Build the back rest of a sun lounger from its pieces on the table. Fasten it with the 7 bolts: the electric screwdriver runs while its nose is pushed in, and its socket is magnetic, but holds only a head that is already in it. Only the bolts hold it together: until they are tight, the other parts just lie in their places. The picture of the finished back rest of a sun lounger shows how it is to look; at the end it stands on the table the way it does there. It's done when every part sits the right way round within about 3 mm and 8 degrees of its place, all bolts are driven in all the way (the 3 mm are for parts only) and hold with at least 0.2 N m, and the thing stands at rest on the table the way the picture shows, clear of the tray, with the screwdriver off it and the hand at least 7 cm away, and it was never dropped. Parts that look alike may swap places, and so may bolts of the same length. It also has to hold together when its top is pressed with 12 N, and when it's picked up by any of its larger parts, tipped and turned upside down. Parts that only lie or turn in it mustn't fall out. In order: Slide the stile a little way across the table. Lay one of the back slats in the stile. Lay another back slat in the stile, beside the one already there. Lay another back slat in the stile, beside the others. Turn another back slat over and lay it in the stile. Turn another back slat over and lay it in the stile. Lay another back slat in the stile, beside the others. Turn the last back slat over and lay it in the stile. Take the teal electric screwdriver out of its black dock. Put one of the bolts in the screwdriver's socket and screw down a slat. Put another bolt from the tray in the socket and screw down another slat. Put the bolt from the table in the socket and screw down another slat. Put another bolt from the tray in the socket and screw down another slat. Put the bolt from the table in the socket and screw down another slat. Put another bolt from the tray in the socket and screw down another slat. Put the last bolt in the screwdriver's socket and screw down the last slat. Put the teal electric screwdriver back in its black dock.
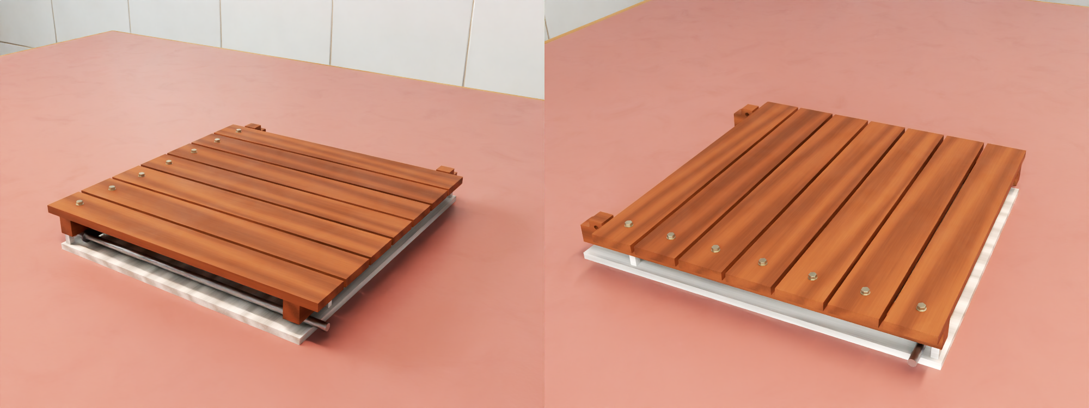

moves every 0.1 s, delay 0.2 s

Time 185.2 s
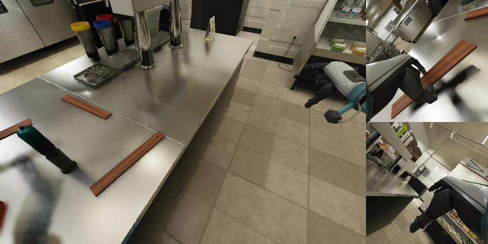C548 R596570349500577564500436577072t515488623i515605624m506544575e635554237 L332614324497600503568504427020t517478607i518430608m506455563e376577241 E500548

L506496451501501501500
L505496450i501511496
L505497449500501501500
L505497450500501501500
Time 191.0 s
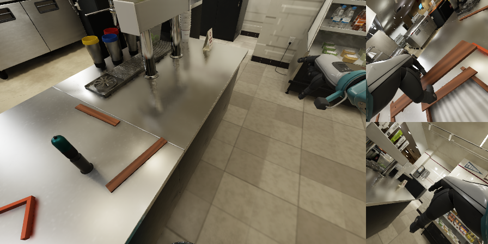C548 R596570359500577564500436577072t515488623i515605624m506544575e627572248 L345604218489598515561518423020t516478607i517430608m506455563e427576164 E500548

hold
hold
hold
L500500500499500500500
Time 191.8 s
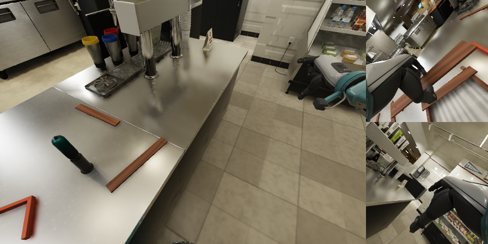C548 R596570359500577564500436577072t515488623i515605624m506544575e627573248 L345604218489598514561517422020t516478607i517430608m506455563e426576164 E500548

L500504500
L500511500e502514508
L500520500e505522513
L500529500
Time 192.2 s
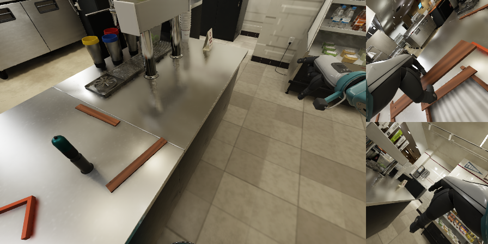C548 R596571359500577564500436577072t515488623i515605624m506544575e627573248 L345604218489598514561517422020t516478607i517430608m506455563e427576164 E500548

L499537500
L499541500
L500538500
L501530500e505507504
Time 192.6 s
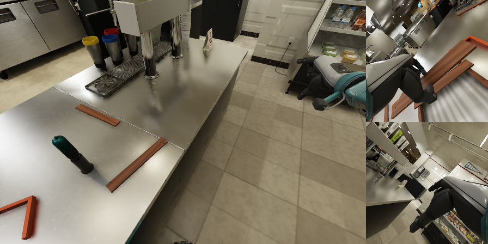C548 R596571359500577564500436577072t515488623i515605624m506544575e626573248 L344617218489598514561518422020t516478607i517430608m506455563e429585169 E500548

L501520500
L501512500
Lt500491496
hold
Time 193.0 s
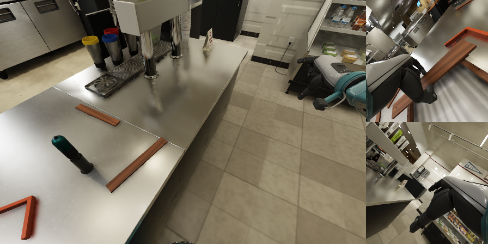C548 R596571359500577564500436577072t515488623i515605624m506544575e627573248 L345630218489598514561518423020t516478607i517430608m506455563e431589172 E500548

hold
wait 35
L500501500
L500505499499500501500
L500509499498500502500
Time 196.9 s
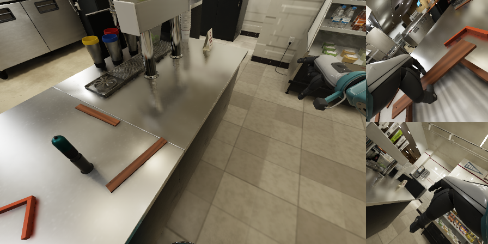C548 R596570359500577564500436577072t515488623i515605624m506544575e627573248 L345631218489598514561518423020t516478607i517430608m506455563e431589172 E500548

L501514499498499503500
L501517499498499504500
L501515499
L501510500499500501500
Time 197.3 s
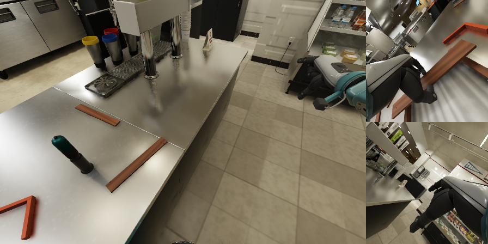C548 R596570359500577564500436577072t515488623i515605624m506544575e627573248 L345634218487598512561518423020t516478607i517430608m506455563e432590173 E500548

L500506500
L500504500
hold
hold
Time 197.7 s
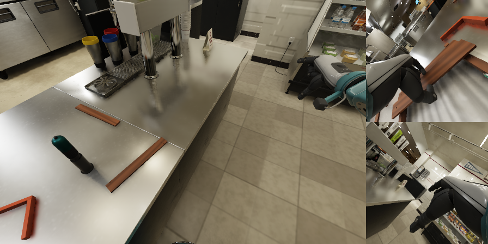C548 R596570359500577564500436577072t515488623i515605624m506544575e627573248 L345639217484598510561518422020t516478607i517430608m506455563e434592175 E500548

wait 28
Lt499491497
hold
hold
hold
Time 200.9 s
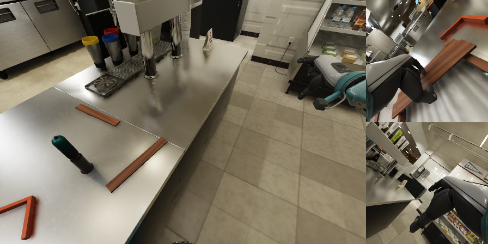C548 R596570359500577564500436577072t515488623i515605624m506544575e627573248 L345640217484598510560518422020t516478607i517430608m506455563e434592175 E500548

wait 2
L500500501
L500501501
hold
L500501500t501491496
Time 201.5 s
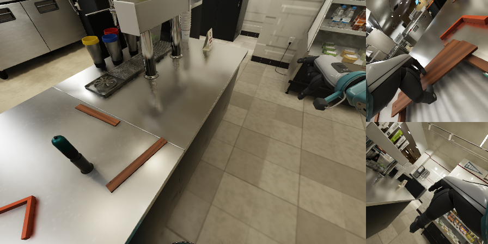C548 R596570359500577564500436577072t515488623i515605624m506544575e627573248 L345640218484598510561518422020t515478607i517430608m506455563e434592175 E500548

L500501500
hold
hold
hold
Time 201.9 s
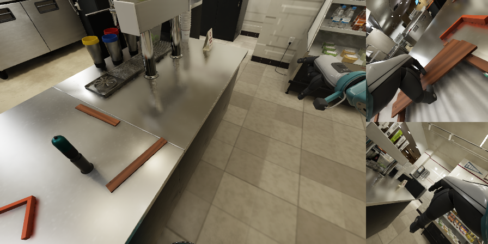C548 R596570359500577564500436577072t515488623i515605624m506544575e627573248 L345640218484598510560518422020t516478607i517430608m506455563e434593175 E500548

L500501500
hold
hold
hold
hold
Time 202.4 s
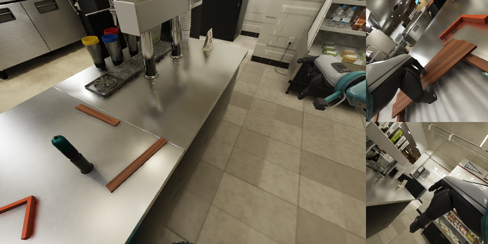C548 R596570359500577564500436577072t515488623i515605624m506544575e627573248 L345641218484598510560518422020t516478607i517430608m506455563e434593175 E500548

hold
hold
hold
Le496487488
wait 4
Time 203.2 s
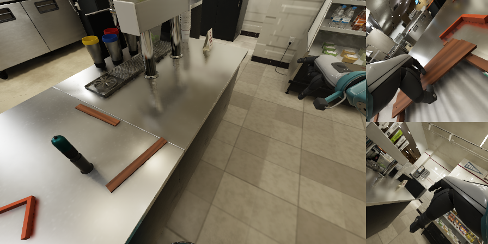C548 R596570359500577564500436577072t515488623i515605624m506544575e627573248 L345640218484598510561518422020t516478607i517430608m506455563e433589172 E500548

hold
hold
hold
hold
hold
hold
hold
hold
hold
hold
hold
Lt500491497
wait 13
Lt500494498i501507497
Lt500499500i500502500
Lt500501500i500499500
Lt500502500i500498500
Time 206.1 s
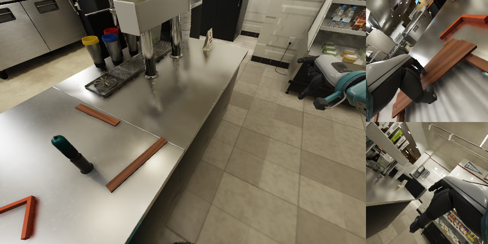C548 R596570359500577564500436577072t515488623i515605624m506544575e627572248 L345640218484598510561518422020t516478607i517430608m506455563e433589172 E500548

Lt500503500i500498500
Lt500504500i500495500m500501502
Lt500502500m500502506
Lt500501499m500502507
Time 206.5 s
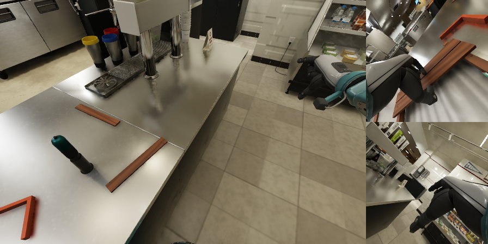C548 R596570359500577564500436577072t515488623i515605624m506544575e627572248 L345640218484598510561518422024t516480607i517428608m506455563e433589172 E500548

Lm500501507
Lm500500506
L499500501
L499500502i499501499
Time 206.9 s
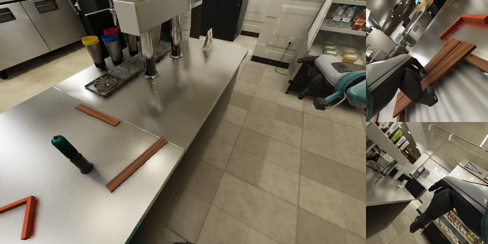C548 R596570359500577564500436577072t515488623i515605624m506544575e627572248 L345640218484598510561518422026t516482606i517424608m506457571e433589172 E500548

L498500502
L498500503
L498500503
hold
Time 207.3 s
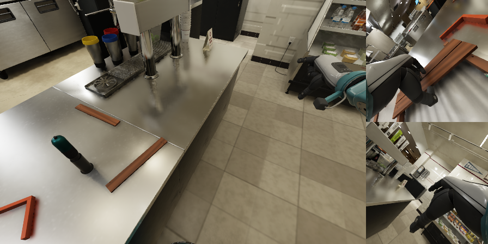C548 R596570359500577564500436577072t515488623i515605624m506544575e627572248 L344640218484598510561518422026t516482606i516425607m506457574e432589172 E500548

L499500501t500502501i500497500
L500500500t500502501
L501500499
L502500497t500501500
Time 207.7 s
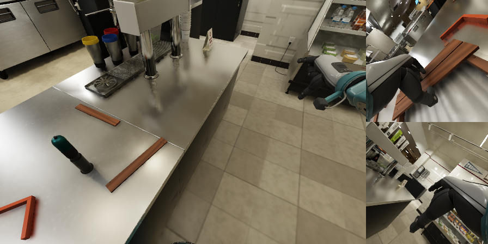C548 R596570359500577564500436577072t515488623i515605624m506544575e627572248 L344640219484598510560518422028t516483607i516423607m506457574e431590172 E500548

L502500497
L502500498
L501498499
L501494499t500499500
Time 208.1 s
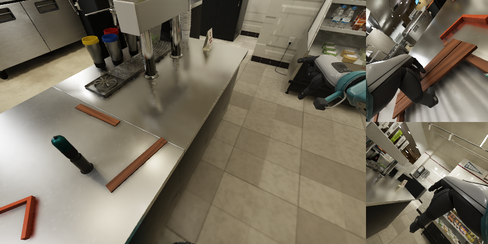C548 R596570359500577564500436577072t515488623i515605624m506544575e627572248 L345640218484598510561518422030t516485607i516422607m506457574e432589172 E500548

L501489500
L500483500
L500479500
L499479500
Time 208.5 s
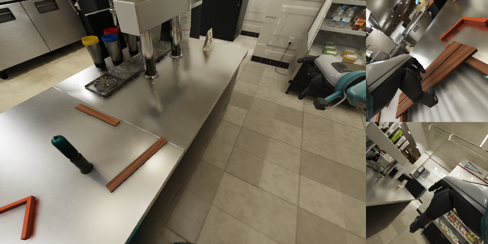C548 R596570359500577564500436577072t515488623i515605624m506544575e627572248 L345637218484598510561518422029t516484607i516422607m506457574e433588171 E500548

L500485500
L500492500
hold
hold
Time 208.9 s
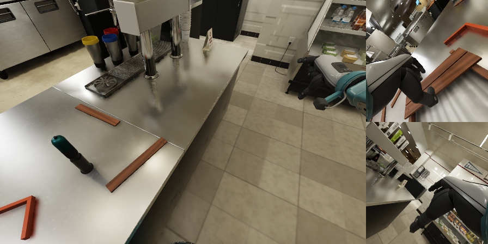C548 R596570359500577564500436577072t515488623i515605624m506544575e627572248 L345630218484598510560518422029t516484607i516422607m506457574e432585169 E500548

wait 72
L500500502
L500500506500502500500
L500499515499505500500
L501498525498508499500
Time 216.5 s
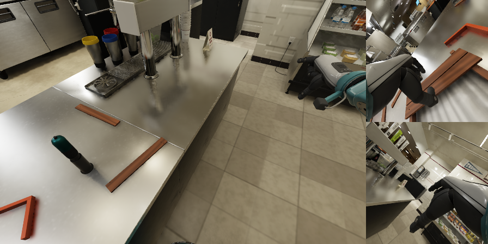C548 R596570359500577564500436577072t515488623i515605624m506544575e627572248 L345629218484598510561518422029t516484607i516422607m506457574e432585169 E500548

L501497535498511499500
L502497541498514499500
L502496545498515499500
L502496547498516499500
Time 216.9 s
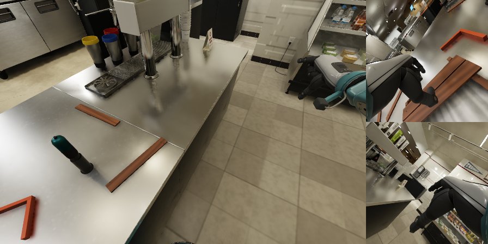C548 R596570359500577564500436577072t515488623i515605624m506544575e627572248 L345629226486599510554516417029t516484607i516422607m506457574e426585170 E500548

L501496548498516499500
L501496548498515498500
L502496547498515498500
L501497546498515499500
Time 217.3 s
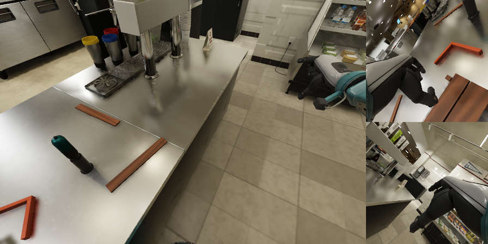C548 R596570359500577564500436577072t515488623i515605624m506544575e627572248 L346627248490599509531512406029t516484607i516422607m506457574e412585175 E500548

L501497547498515499500
L502496550498516499500
L503496550498516499500
L503497548498516499500
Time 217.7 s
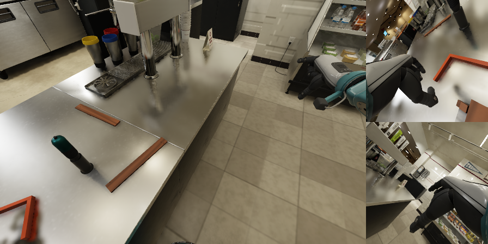C548 R596570359500577564500436577072t515488623i515605624m506544575e627572248 L347626265493599508512509401029t516484607i516422607m506457574e396584186 E500548

L503498548498516499500
L503498550498516499500
L502498550498516499500
L501498548498515499500
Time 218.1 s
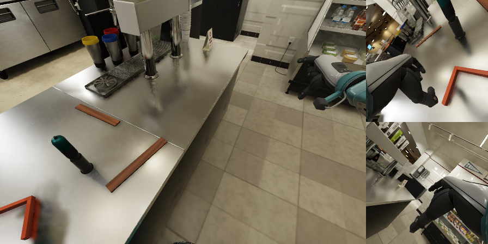C548 R596570359500577564500436577072t515488623i515605624m506544575e627572248 L348625288497600505486505401029t516484607i516422607m506457574e382580203 E500548

L501497544498514499500
L500497540498512499500
L500497532499510499500
L500497522500507500500
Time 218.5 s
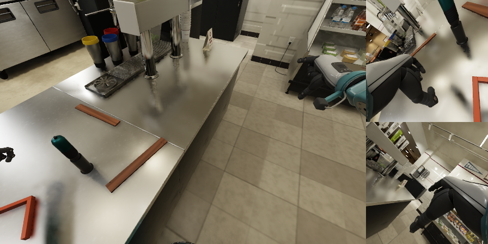C548 R596570359501577564500436577072t515488623i515605624m506544575e627573248 L349624309500600501464501407029t516484607i516422607m506457574e373573225 E500548

L500498512500504500500
hold
hold
L500500501
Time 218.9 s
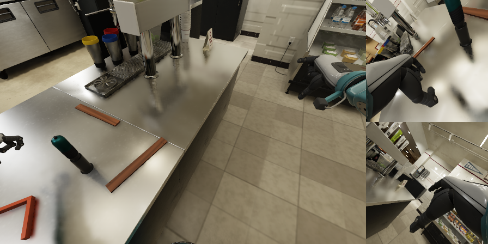C548 R596570359501577564500436577072t515488623i515605624m506544575e627573248 L349623318501600500454500411029t516484607i516422607m506457574e372571239 E500548

hold
hold
hold
hold
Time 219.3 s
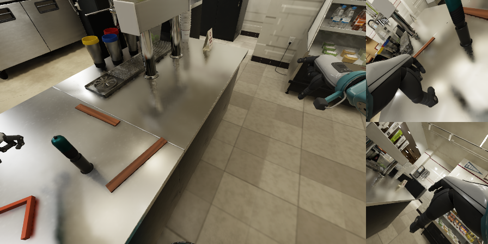C548 R596570359500577564500436577072t515488623i515605624m506544575e627572248 L349623319501600500454500411029t516484607i516422607m506457574e372571239 E500548

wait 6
B503499500
B509495500
B519489500
B528484501
B536480501
B543476501
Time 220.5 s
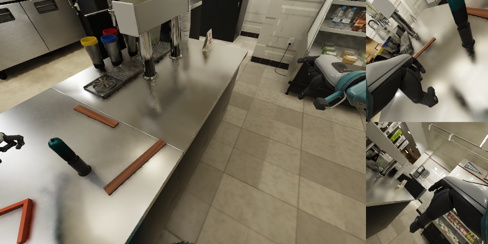C548 R596570359501576564500436576072t515488623i515605624m506544575e627573248 L349623319501600500454501411029t516484607i516422607m506457574e373571240 E500548

B549472501
B553470501
B555469501
L500500500 B556469501
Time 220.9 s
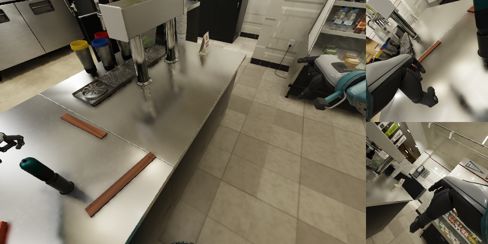C548 R596570359501577564500436577072t515488623i515605624m506544575e627573248 L349623319501600500454501411029t516484607i516422607m506457574e372571240 E500548

B556469501
B554469501
B550471501
B545475500
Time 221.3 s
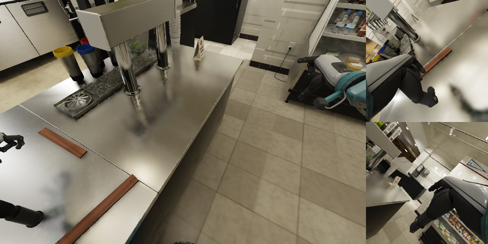C548 R596570359500577564500436577072t515488623i515605624m506544575e628572251 L349623319501600500454500411029t516484607i516422607m506457574e374571242 E500548

B539478500
B532482501
B524487501
B515492500
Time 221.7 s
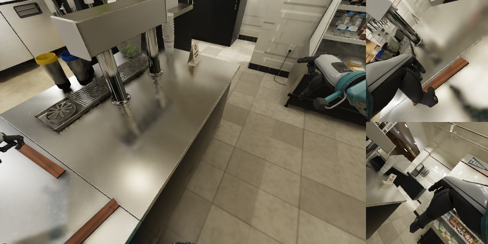C548 R596570359500577564500436577072t515488623i515605624m506544575e627572247 L349623319501600500454500411029t516484607i516422607m506457574e372571239 E500548

hold
hold
hold
hold
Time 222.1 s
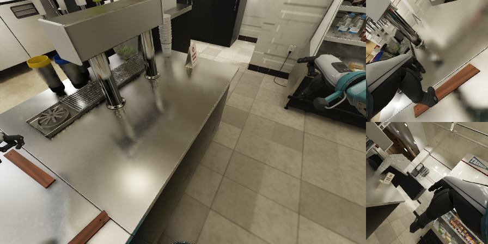C548 R595570359500577564500436577072t515488623i515605624m506544575e626572247 L349623319501600500454500411029t516484607i516422607m506457574e372571239 E500548

hold
hold
hold
hold
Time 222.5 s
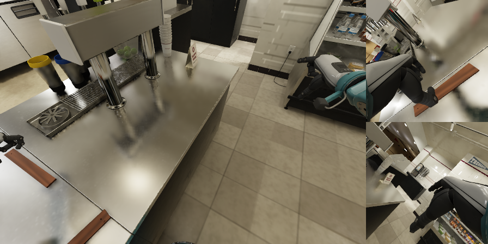C548 R596570359500577564500436577072t515488623i515605624m506544575e627572248 L349623319501600500454500411029t516484607i516422607m506457574e372571239 E500548

hold
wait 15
L500504500
L500509500
L500518500
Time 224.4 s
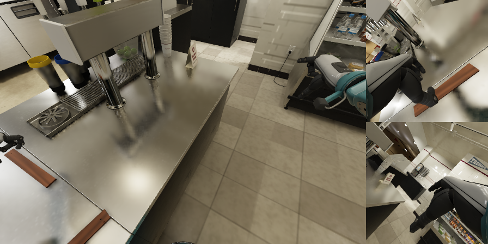C548 R596570359500577564500436577072t515488623i515605624m506544575e627572248 L349623319501600500454500411029t516484607i516422607m506457574e372571239 E500548

L499525500
L499530500
L499531500
L500532500
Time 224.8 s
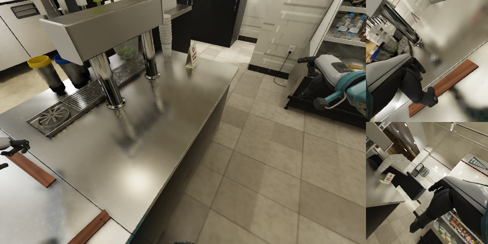C548 R596570359500577564500436577072t515488623i515605624m506544575e627572248 L349630319501600500454500411029t516484607i516422607m506457574e374574241 E500548

L500532500
L499527501
L499520501
L499512500
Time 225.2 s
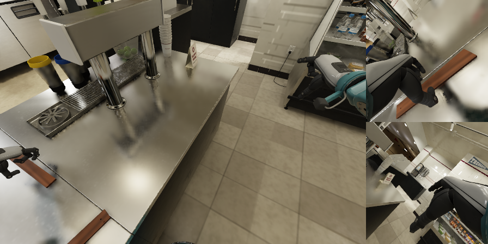C548 R596570359500577564500436577072t515488623i515605624m506544575e627572248 L348645319501600500454501411029t516484607i516422607m506457574e378579246 E500548

L500507500
hold
L500501500501500500500
hold
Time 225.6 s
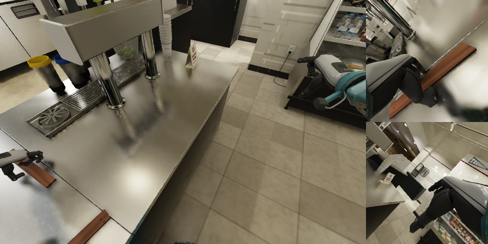C548 R596570359500577564500436577072t515488623i515605624m506544575e627572248 L348649319501600500454500411029t516484607i516422607m506457574e380580250 E500548

L500500500
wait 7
L500501500
hold
L500502500
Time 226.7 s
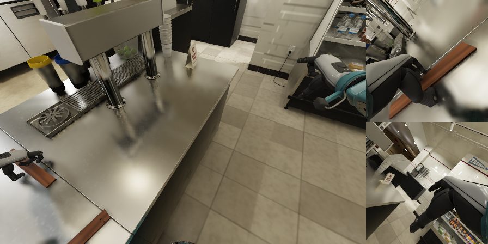C548 R596570359500577564500436577072t515488623i515605624m506544575e627572248 L348649319501600501454501411029t516484607i516422607m506457574e380580250 E500548

L500502500
hold
L500502500t500501500
hold
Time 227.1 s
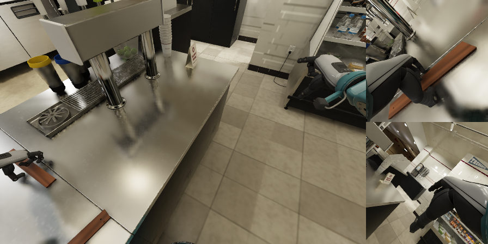C548 R596570359500577564500436577072t515488623i515605624m506544575e627572248 L348650319501600501454501411029t516484607i516422607m506457574e380580251 E500548

L500503500
hold
Lt500499500i500501500
Lt500495499i500505500
